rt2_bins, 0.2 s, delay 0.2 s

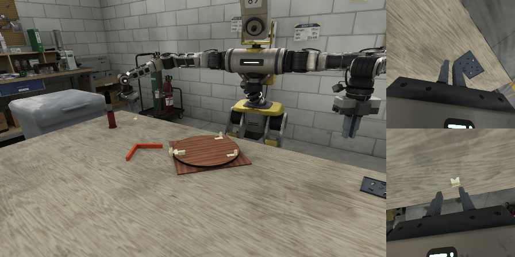R 265 -683 66, -25 2 -97, -9 -100 0, 39. L 439 428 171, 1 0 -100, -45 89 -1, 10. Base. Camera 1275 342 481, -80 -48 -37, -50 87 -4

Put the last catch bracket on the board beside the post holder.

0 123 124 121 127 131 130 163 128 128 128 128 128 128 232 128 128 128
